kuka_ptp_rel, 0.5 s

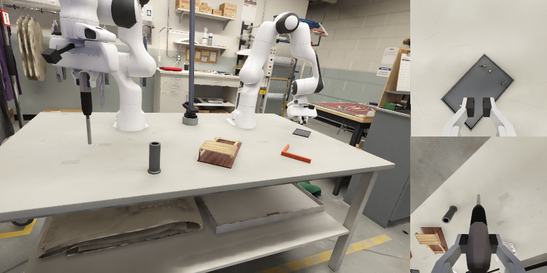R joints -23 0 7 122 0 58 -159, 577 -508 308, 0 0 -100, -61 -79 0, 27. L joints -40 11 -30 154 80 39 28, 227 698 75, 56 -8 -82, -15 -99 0, 12. Camera 1293 -425 406, -87 36 -33, 35 93 10

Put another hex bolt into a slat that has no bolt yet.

R: GRIP(0.0)
L: PTP_REL {A1 2.23, A2 -2.84, A3 -3.60, A4 -2.29, A5 -29.48, A6 -1.05, A7 6.56}
L: GRIP(14.7)
